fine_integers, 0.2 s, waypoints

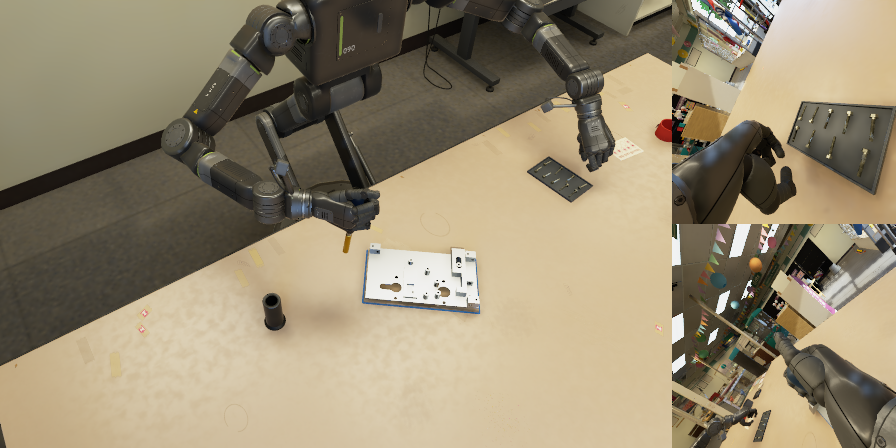R 484 -240 260, 0 100 0, 100 0 0, 0, tips 67 94 79, 22 48 84, 5 43 81, -12 39 78, -29 50 79. L 555 436 35, 12 23 -97, -89 46 0, 5, tips 18 -32 107, 18 -62 108, 6 -43 74, -10 -40 66, -21 -39 60. Base. Camera 1072 -720 1057, -54 35 -77, 54 84 0
48440,-23983,25954,-12102,-12051,-12085,0,6716,9428,7894,2161,4780,8438,464,4261,8135,-1158,3884,7786,-2900,4977,7890,55468,43587,3491,-15050,24874,1946,529,1781,-3218,10668,1788,-6179,10778,610,-4315,7419,-952,-4032,6636,-2119,-3932,5972,0,0,0

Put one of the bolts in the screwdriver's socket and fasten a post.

48195,-23540,26048,-12042,-12176,-12047,0,6434,9562,8000,2168,4694,7948,471,4260,7603,-1158,3809,7402,-2899,4920,7739,55392,43187,3481,-14982,25013,1885,547,1783,-3202,10675,1777,-6189,10782,569,-4328,7388,-956,-4042,6595,-2090,-3945,5943,3,0,1
